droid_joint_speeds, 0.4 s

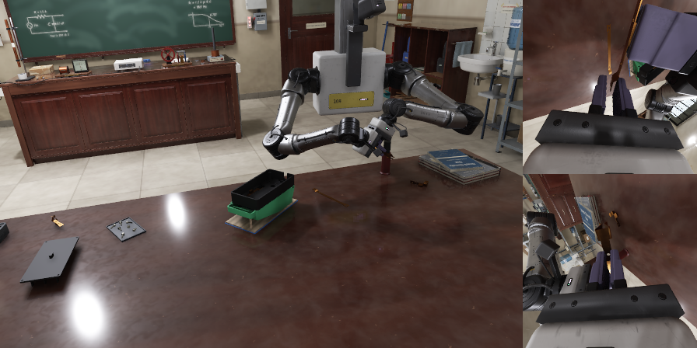R joints 55 24 -53 97 99 -76 39, 487 9 221, -26 75 -60, 21 -56 -80, 7. L joints 64 32 -72 127 63 -73 109, 412 1 212, 21 -54 -82, 27 -77 58, 14. Torso joints 313. Base. Camera 1873 -471 779, -91 2 -41, 5 100 -6

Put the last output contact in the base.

[0.00, 0.00, 0.00, 0.00, 0.00, 0.00, 0.00, 1.00, 0.12, 0.15, 0.15, 0.17, 0.24, -0.10, 0.03, 0.85, 0.000, 0.000, 0.000, 0.000]
